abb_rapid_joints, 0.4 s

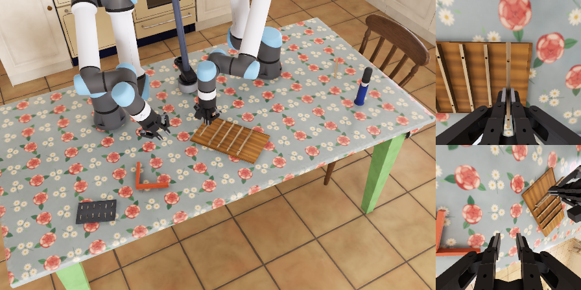R joints -14 -16 132 109 66 -16, 417 -272 929, 0 43 -90, 0 90 43, 28. L joints 44 17 114 131 90 -7, 335 -41 833, -1 -1 -100, -78 -63 1, 5. Camera 1603 -565 2151, -62 28 -73, 42 91 -1
T_ROB_R: MoveAbsJ [-14.5,-15.9,132.0,109.1,65.6,-16.0], vmax, fine, tool0;
T_ROB_R: g_MoveTo 27.8;
T_ROB_L: MoveAbsJ [44.5,16.9,113.9,130.5,89.6,-6.7], vmax, fine, tool0;
T_ROB_L: g_MoveTo 4.8;

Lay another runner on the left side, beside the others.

T_ROB_R: MoveAbsJ [-14.3,-15.8,131.9,109.1,65.8,-15.9], vmax, fine, tool0;
T_ROB_R: g_MoveTo 28.4;
T_ROB_L: MoveAbsJ [45.2,19.7,115.6,135.3,90.2,-6.4], vmax, fine, tool0;
T_ROB_L: g_MoveTo 0.0;
